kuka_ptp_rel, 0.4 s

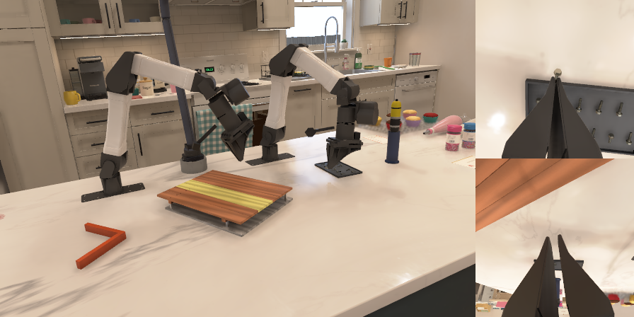R joints 64 15 95 40 85 -26, 248 83 96, 13 48 -87, -99 0 -15, 8. L joints -26 11 113 55 82 51, 336 372 36, 6 -12 -99, -97 22 -9, 2. Camera 1169 -317 412, -88 38 -30, 41 91 -7

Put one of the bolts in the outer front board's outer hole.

R: PTP_REL {A1 -4.25, A2 -14.45, A3 20.57, A4 -25.03, A5 -3.05, A6 12.15}
R: GRIP(14.0)
L: PTP_REL {A1 9.23, A2 0.81, A3 1.88, A4 2.65, A5 -12.54, A6 4.04}
L: GRIP(0.0)
